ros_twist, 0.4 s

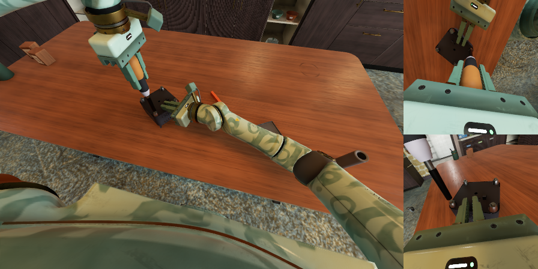R 484 230 94, 22 94 -25, 97 -22 1, 10. L 443 257 236, 0 -1 -100, -100 0 0, 34. Base. Head 14 60. Camera 181 16 481, 48 12 -87, 24 -97 0

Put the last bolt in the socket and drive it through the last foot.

right_twist: {linear: {x: 0.000, y: 0.000, z: 0.000}, angular: {x: 0.00, y: 0.00, z: 0.00}}
right_gripper: {position: 0.010}
left_twist: {linear: {x: 0.001, y: 0.001, z: -0.021}, angular: {x: 0.00, y: 0.00, z: 0.00}}
left_gripper: {position: 0.000}
cmd_vel: {linear: {x: 0.000, y: 0.000}, angular: {z: 0.000}}
head: {pan: 0.00, tilt: 0.00}
